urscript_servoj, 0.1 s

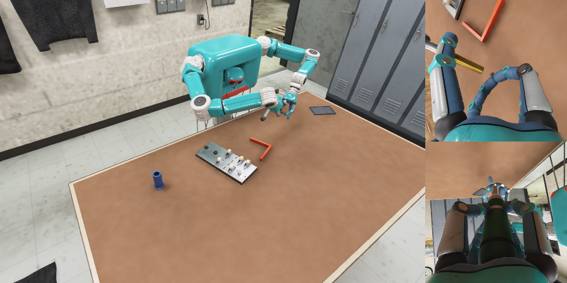R joints 69 42 -48 87 -63 73 91, 469 -46 245, -22 74 -63, -69 33 64, 28, tips 0 -21 121, 22 0 122, 0 20 123, -19 0 122. L joints 65 55 -67 116 -100 47 -106, 438 72 134, 16 -62 -77, -99 -8 -14, 0, tips 0 5 111, 75 0 122, 0 -6 111, -76 0 122. Torso joints 406. Base. Camera 1071 -954 895, -60 48 -65, 63 78 0
servoj([1.2054, 0.7366, -0.8447, 1.5231, -1.0944, 1.2763, 1.5849]) # right
rq_move(199) # right
set_thumb([0.000, -0.021, 0.121]) # right
set_index([0.022, 0.000, 0.122]) # right
set_middle([0.000, 0.020, 0.123]) # right
set_ring([-0.019, 0.000, 0.122]) # right
servoj([1.1381, 0.9580, -1.1747, 2.0174, -1.7460, 0.8265, -1.8500]) # left
rq_move(255) # left
set_thumb([0.000, 0.005, 0.111]) # left
set_index([0.075, 0.000, 0.122]) # left
set_middle([0.000, -0.006, 0.111]) # left
set_ring([-0.076, 0.000, 0.122]) # left
set_torso([0.406])
set_base([0.000, 0.000, 0.0000])

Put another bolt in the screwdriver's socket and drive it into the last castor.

servoj([1.2056, 0.7379, -0.8435, 1.5239, -1.0928, 1.2767, 1.5851]) # right
rq_move(229) # right
set_thumb([0.000, 0.010, 0.100]) # right
set_index([-0.021, -0.006, 0.084]) # right
set_middle([0.001, -0.020, 0.089]) # right
set_ring([0.021, -0.006, 0.087]) # right
servoj([1.1444, 0.9530, -1.1729, 2.0161, -1.7459, 0.8307, -1.8432]) # left
set_thumb([0.000, -0.002, 0.105]) # left
set_middle([0.000, 0.003, 0.105]) # left
set_ring([-0.075, 0.000, 0.122]) # left
set_base([0.000, 0.000, -0.0004])
